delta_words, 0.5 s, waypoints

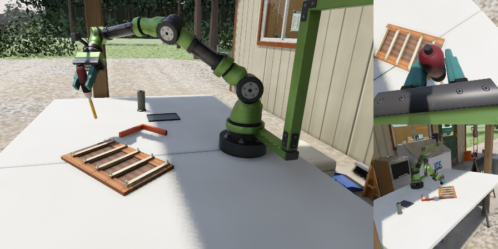R -346 170 873, -9 72 -69, -98 5 18, 35. Camera 382, 1 33 94, 100 -2 0

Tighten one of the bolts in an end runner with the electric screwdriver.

R right 4 down 15 near 115 tipnear 9 ccw 17 tipleft 2 close 10
